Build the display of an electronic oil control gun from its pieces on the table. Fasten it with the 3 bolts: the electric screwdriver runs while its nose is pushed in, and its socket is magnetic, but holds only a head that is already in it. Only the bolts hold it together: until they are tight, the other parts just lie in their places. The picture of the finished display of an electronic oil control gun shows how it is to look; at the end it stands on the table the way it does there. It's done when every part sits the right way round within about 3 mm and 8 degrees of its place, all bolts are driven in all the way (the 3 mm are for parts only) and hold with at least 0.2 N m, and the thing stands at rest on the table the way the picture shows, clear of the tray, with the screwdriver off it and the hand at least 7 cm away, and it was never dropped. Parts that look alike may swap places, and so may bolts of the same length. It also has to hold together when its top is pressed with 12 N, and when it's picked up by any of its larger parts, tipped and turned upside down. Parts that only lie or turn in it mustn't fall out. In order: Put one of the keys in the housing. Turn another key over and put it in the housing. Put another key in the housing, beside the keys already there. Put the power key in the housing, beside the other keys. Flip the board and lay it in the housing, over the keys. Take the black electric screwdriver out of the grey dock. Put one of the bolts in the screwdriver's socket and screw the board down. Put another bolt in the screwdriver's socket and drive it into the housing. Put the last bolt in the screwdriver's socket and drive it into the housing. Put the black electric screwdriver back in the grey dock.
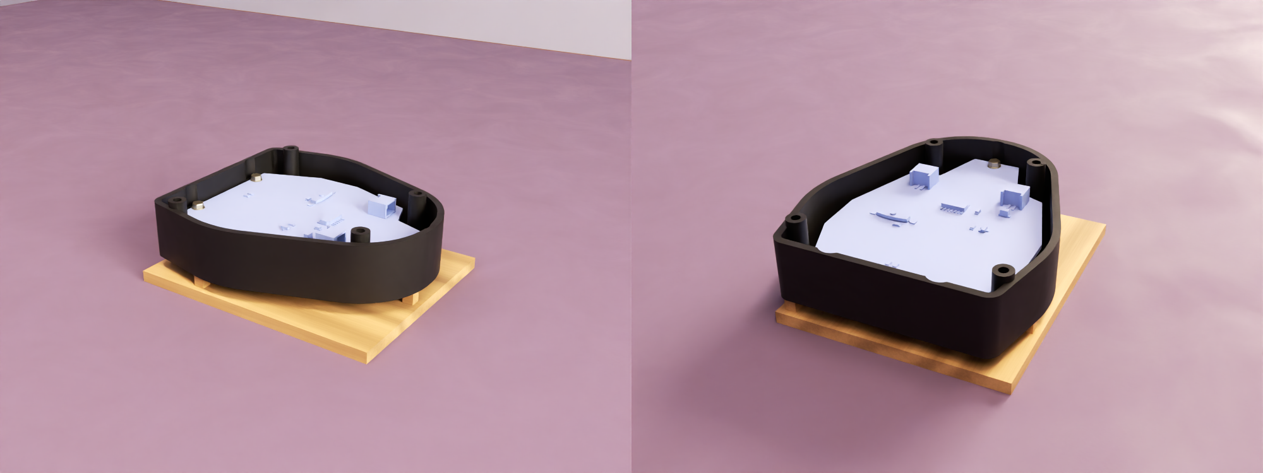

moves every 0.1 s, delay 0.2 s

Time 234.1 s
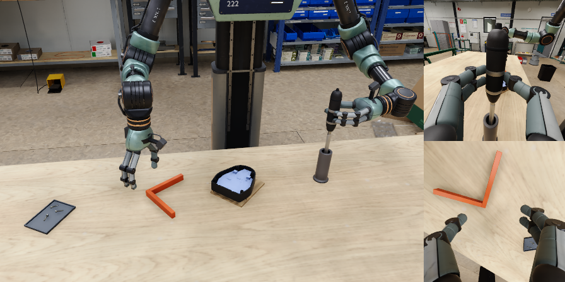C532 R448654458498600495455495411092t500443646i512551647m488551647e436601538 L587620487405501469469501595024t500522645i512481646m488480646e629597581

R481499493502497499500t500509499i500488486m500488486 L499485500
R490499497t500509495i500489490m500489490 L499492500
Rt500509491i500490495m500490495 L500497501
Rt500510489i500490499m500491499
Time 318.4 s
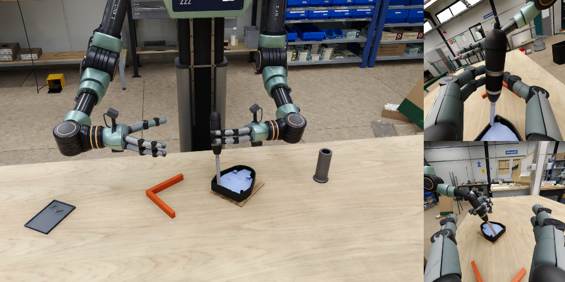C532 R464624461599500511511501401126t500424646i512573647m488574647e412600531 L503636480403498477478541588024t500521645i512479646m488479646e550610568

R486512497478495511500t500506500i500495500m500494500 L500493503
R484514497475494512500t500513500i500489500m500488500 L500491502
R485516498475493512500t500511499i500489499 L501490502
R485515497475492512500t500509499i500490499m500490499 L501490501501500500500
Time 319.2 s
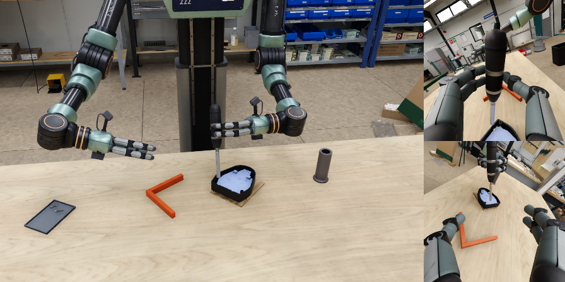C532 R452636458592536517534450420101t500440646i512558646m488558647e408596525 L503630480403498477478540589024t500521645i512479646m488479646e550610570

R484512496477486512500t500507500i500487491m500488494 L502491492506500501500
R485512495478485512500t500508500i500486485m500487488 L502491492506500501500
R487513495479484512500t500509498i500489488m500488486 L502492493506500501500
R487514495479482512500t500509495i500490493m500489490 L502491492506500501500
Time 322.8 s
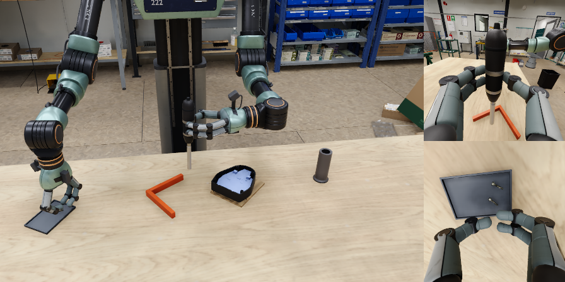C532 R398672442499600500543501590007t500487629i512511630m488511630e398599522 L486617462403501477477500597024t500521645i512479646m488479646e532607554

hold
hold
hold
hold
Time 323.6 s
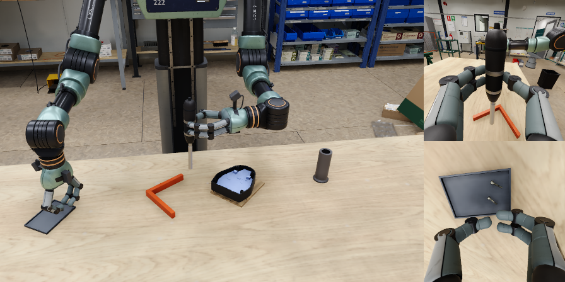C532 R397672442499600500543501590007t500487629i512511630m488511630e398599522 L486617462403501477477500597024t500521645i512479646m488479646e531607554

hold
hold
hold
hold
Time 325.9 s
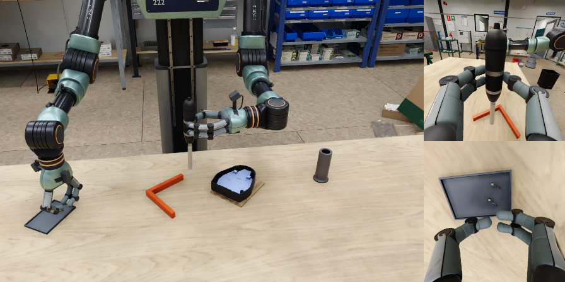C532 R396673443499600500542501591007t500487629i512511630m488511630e397599522 L485617462403501477477500597024t500521645i512479646m488479646e531607554

R498507503499499500500
R500506502
hold
hold
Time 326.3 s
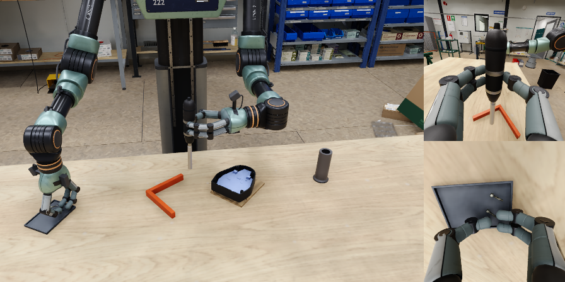C532 R394677445499600499539501592007t500487629i512511630m488511630e396599523 L485617462403501477477500597024t500521645i512479646m488479646e531607554

hold
Rm500501501
Ri500501501
hold
Rt500501500i500500501m500500501
Rt500505500i500496500m500496500
Ri500495500
Rt500504500i500495500m500495500
Rt500504500i500496500m500495500
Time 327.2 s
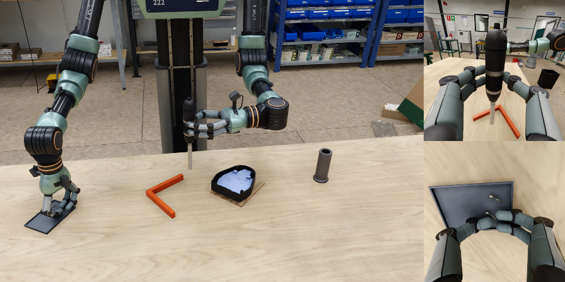C532 R394678445499600499539501592002t500490629i512509631m488509630e396599523 L485617462403501477477500597024t500521645i512479646m488479646e531607554

Rt500500499i500499500m500499500
R500500500t500502499i500497499m500498499
Rt500504497i500496498m500497498
hold
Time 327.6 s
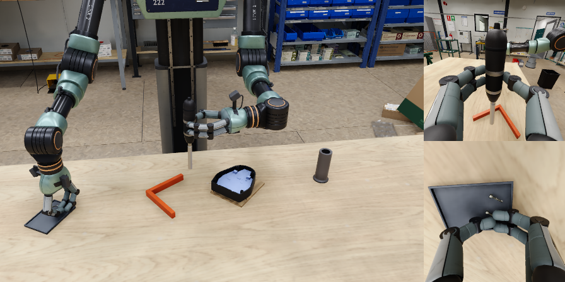C532 R394678445499600499539501592000t500493629i512506631m488505630e396599523 L485617462403501477477500597024t500521645i512479646m488479646e531607554

Rt500502499i500498499m500498499
Rm500499500
hold
hold
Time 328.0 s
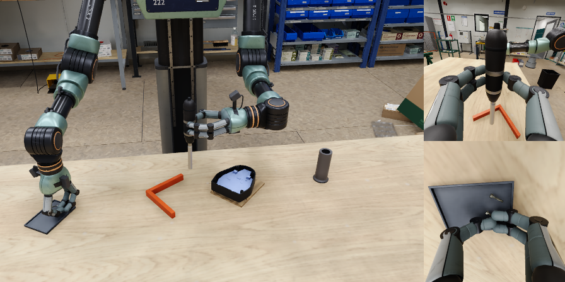C532 R394678445499600499539501592000t500494628i512504630m488504629e397599523 L485617462403501477477500597024t500521645i512479646m488479646e531607554

R500497501
R501494501
R501489501
R500486502
R500485502
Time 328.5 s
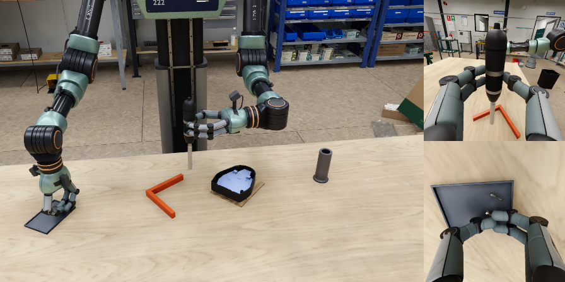C532 R394677445499600499539501592000t500494628i512504630m488504630e396599523 L485617462403501477477500597024t500521645i512479646m488479646e531607554

R500486502
R500489501
hold
hold
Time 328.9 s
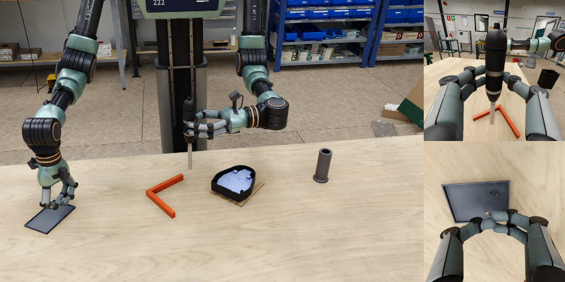C532 R394671445499600499539501592000t500494628i512504630m488504630e395600525 L485617462403501477477500597024t500521645i512479646m488479646e531607554

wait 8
Li500523490
hold
hold
hold
hold
hold
R501498501
R504498502501504498500 L500498502
R507497503501509495500 L500498502500500501500
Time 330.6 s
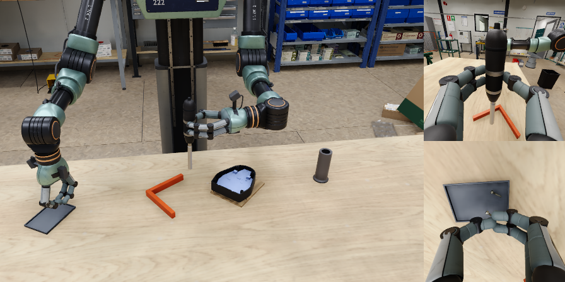C532 R394671445499600499539501592000t500494628i512504630m488504630e395600525 L485617462403501477477500597024t500521645i512479645m488479646e531607554

R511495505500516491500 L500498502
R516494508500521488500 L501498503499500501500
R519493511501525485500 L500497504499501502500
R519493511501526485500 L500497504
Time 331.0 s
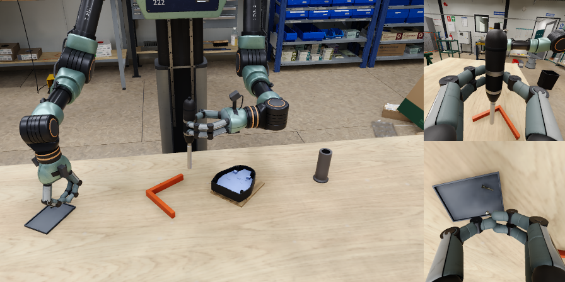C532 R398670446509600499554496584000t500494628i512504630m488504630e394600526 L485616462403500477477499597024t500521645i512479645m488479646e531607554

R520493510502526485500 L500497503500500502500
R520494509503525485500 L500497504499500502500
R520494509505525484500 L500497504499501502500
R519494509506525484500 L500497505499501502500
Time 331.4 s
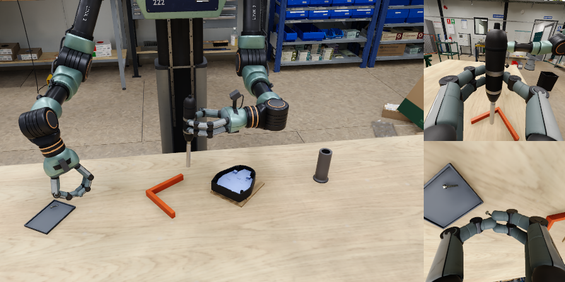C532 R407667450529596494579480558000t500494628i512504630m488504630e389601532 L485616463403497478478499597024t500521645i512479645m488479646e531607554

R518494508507525485500 L500497505500501503500
R518494508508524485500t500502499i500498499m500498499 L500497505500501503500
R520493509509524484500t500503499 L500497506499501503500
R520494510510524484500t500503498i500497499 L500497506499500503500
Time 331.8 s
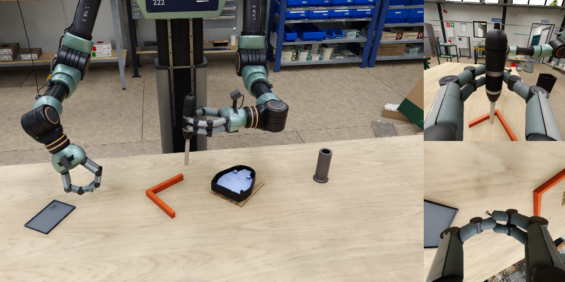C532 R415665453546588489587457523000t500494628i512504630m488504630e386602539 L485615465402494479479499598024t500521645i512479645m488479646e531607555

R520494510510524483500t500504498m500497499 L500496506499500503500
R520494510511523483500i500496498m500497498 L500496506499501504500
R519495510512523483500t500505497m500496498 L501496506499501504500
R519495508513522483500t500506497i500495498 L501497506499501504500
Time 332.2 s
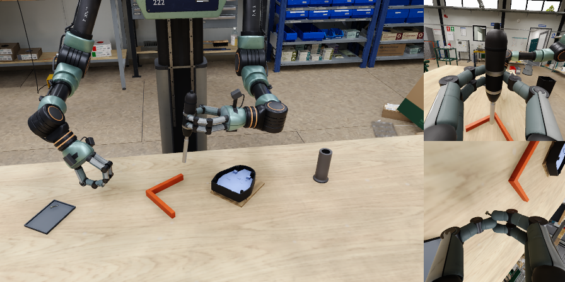C532 R423663457561577482576436486000t500495628i512504630m488504630e384603546 L485614467403489480480500598024t500521645i512479645m488479646e531608556

R518495508514521483500t500506496i500494497m500496498 L501496506499501504500
R518495508515521483500 L500496507499501504500
R518495508515520483500t500505497i500495497 L500497507499501504500
R518495509515520483500 L500497506499501504500
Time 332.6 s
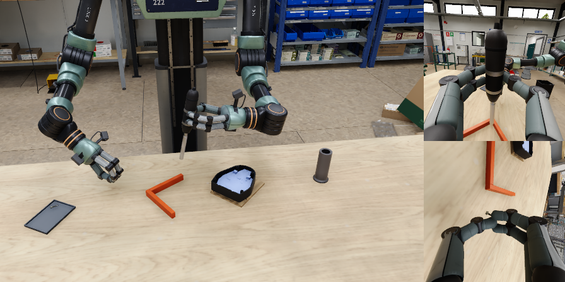C532 R432661460572564474548427451000t500496629i512504630m488503629e384605552 L485613469403483481481500598024t500521645i512479645m488479646e531608557

R517495508515519483500 L500497506499501503500
R518495507516519482500i500496498 L500496507499501503500
R518495508516518481500 L500496506499501503500
R518495509517518481500 L499497505499501503500
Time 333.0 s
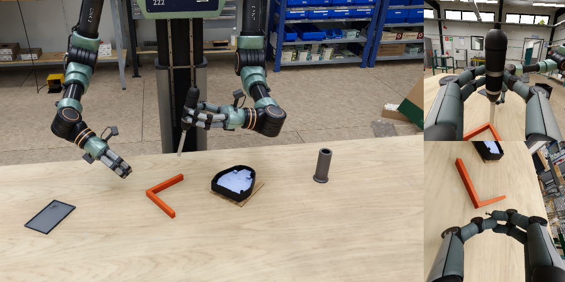C532 R439659463578552466511435425000t500496629i512504630m488503629e387606559 L485612471404478483483500598024t500521645i512479645m488479646e531608558

R517495508517517481500t500504497m500497499 L499497505499501503500
R517495508517517481500 L500497505499501503500
R517495509517516481500 L500497504500500503500
R517496510518515481500 L499497504500500502500
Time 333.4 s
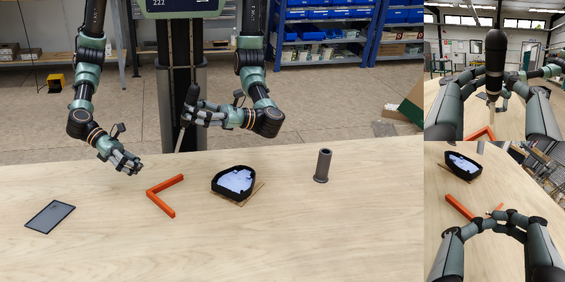C532 R447657466581539456473458413000t500496629i512504630m488503630e391607566 L485611473405474485484500599024t500521645i512479645m488479646e530608559

R518495509518515480500 L499497504499501502500
R518495508518515480500 L500497503499501502500
R519495509518516480500 L500497502
R519495509518515480500 L499498503500500501500
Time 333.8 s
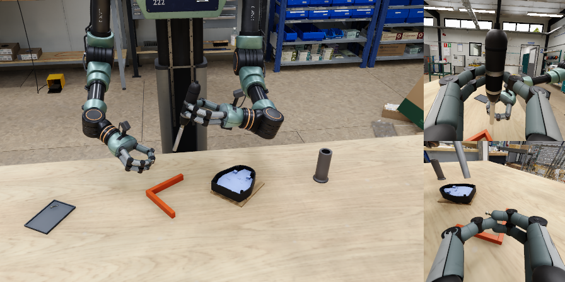C532 R455655469579529447446493416000t500496629i512504630m488503630e398608573 L484610474406470486485500599024t500521645i512479645m488479646e529608559

R519493509516513482500 L499498504500500502500
R520490507512510486500
R518489506507506492500 L500498502499500501500
R515489504
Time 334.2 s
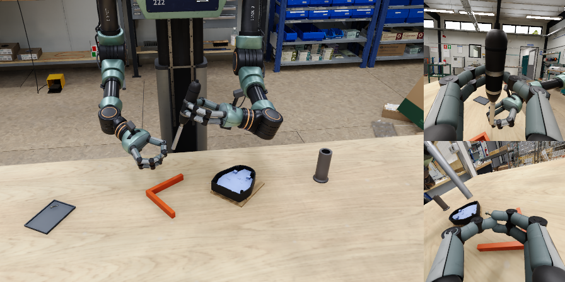C532 R463652473574523437433530432000t500496629i512504630m488503630e408608580 L484610475406468486485500599024t500521645i512479645m488479646e529609560

R509493502 L500498501
hold
hold
hold
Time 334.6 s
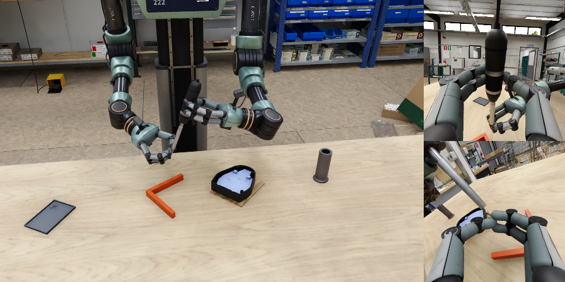C532 R468649473573522435432535436000t500496629i512504630m488503630e415607584 L484610475406468486485501599024t500521645i512479645m488479646e529609560

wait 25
Li500522491
hold
hold
hold
hold
hold
R501498501
R503494500
R503492499
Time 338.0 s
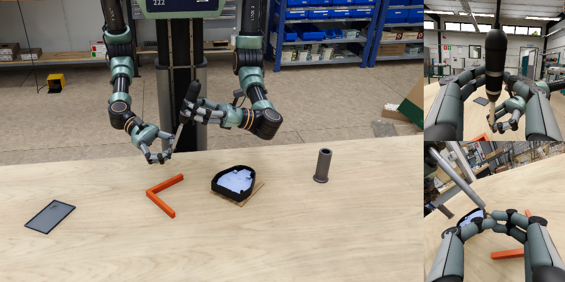C532 R468649473573522435432535435000t500496629i512504630m488503630e415607584 L484610475406468486485501599024t500521645i512479645m488479646e529609560

R502494499
hold
R500498501
hold
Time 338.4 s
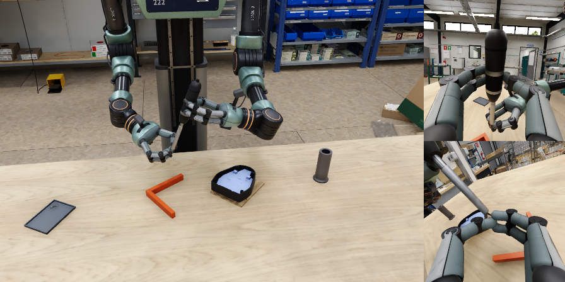C532 R469647473573522435432535435000t500496629i512504630m488503630e416607584 L484610475406468486485501599024t500521645i512479645m488479646e529609560

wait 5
L499499501
hold
hold
L500499501
hold
hold
R500499501502501499500
R501499502505502496500
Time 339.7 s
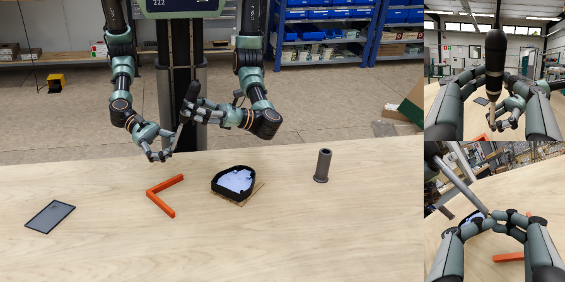C532 R469647473573522435432535435000t500496629i512504630m488503630e416607584 L484610475406468486485501599024t500521645i512479645m488480646e529609560

R502500502507502493500
R502500502508502492500
R501499502509503492500
R501499503509503492500
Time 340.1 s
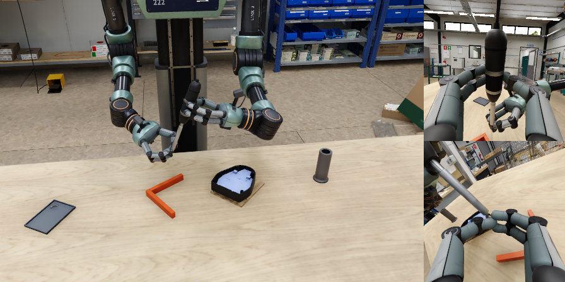C532 R470647473573522435433543439000t500496629i512504630m488503630e416607585 L484610475406468486485501599024t500521645i512479645m488480646e529609560

R501499502508500494500 L499499501
R501499501506495498500
R500498500505492501500
R499498500505491502500
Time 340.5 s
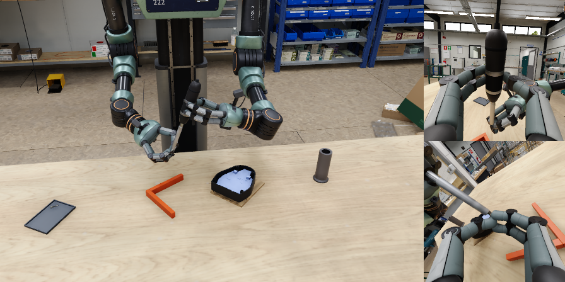C532 R470647474574522436437558448000t500496629i512504630m488503630e416607585 L484610475406468486485501599024t500521645i512479645m488480646e529609560

R499498500504490502500 Lm500523491
R500498500504490502500t500504498 L500499502
R500498501504490502500
R500498502504490501500
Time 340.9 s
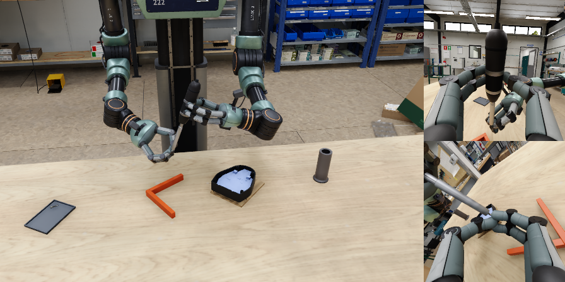C532 R470647474581528448443560444000t500496629i512504630m488503630e412608579 L484610475406468486485501599024t500521645i512479645m488479646e529608560

R499498501504490501500t500507495i500493496m500494496
R499498501505490502500t500505496i500494497m500495497
R499499501505490502500t500501499i500498499m500499499
R499499500504490502500
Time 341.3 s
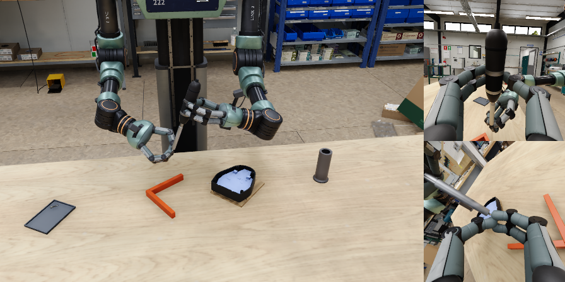C532 R470647474587532462450563440000t500496629i512504630m488503630e408610572 L484610475406468486485501599024t500521645i512479645m488479646e529609560

R499498500504490502500t500502498m500498499 L500499501
R500498501505490502500t500504498i500497498
R500498500505490502500t500504497m500497498
R500499500504490502500t500506496i500493497m500495497
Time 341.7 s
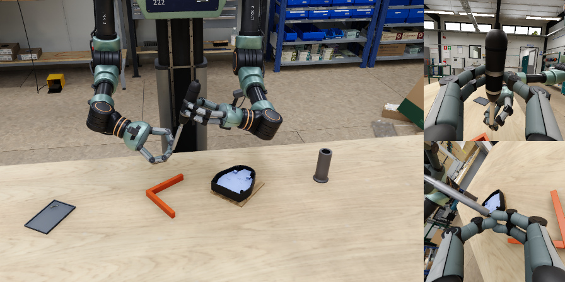C532 R470647474590537478457566438000t500495629i512504631m488503630e406610564 L484610475406468486485501599024t500521645i512479645m488479646e529609560

R499499500504490501500t500502499i500498499m500498499
R499499500504490501500
R500498500504490502500
R500499500505490502500
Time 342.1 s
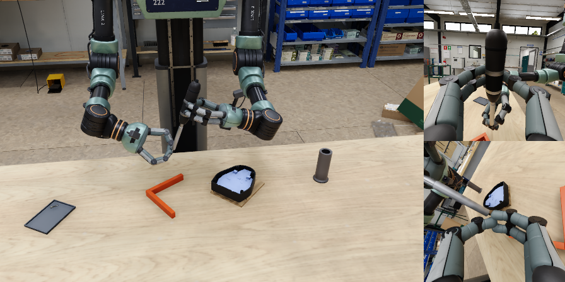C532 R470647474591540494465569437000t500496629i512503631m488503630e406610555 L484610475406468486485501599024t500521645i512479645m488480646e529609560

R500499501505490502500t500502498 L500499501
R500498500504490502500t500503498i500498498
R500498500504490502500
R500498500504490502500i500497498 L499499502
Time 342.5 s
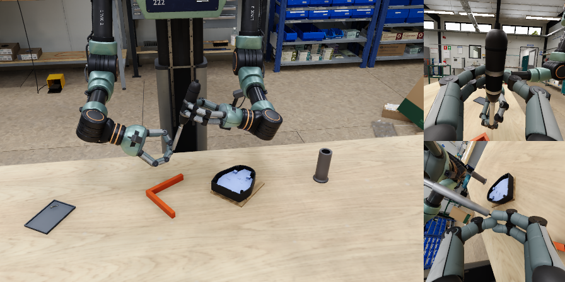C532 R469647474590542510473573437000t500496629i512504631m488503630e407609546 L484610475406468486485501599024t500521645i512479645m488479646e529609560

R500499500505491501500m500497499
R500499500506491500500
R500499501507491499500 L500499501
R500499501508491499500m500498498
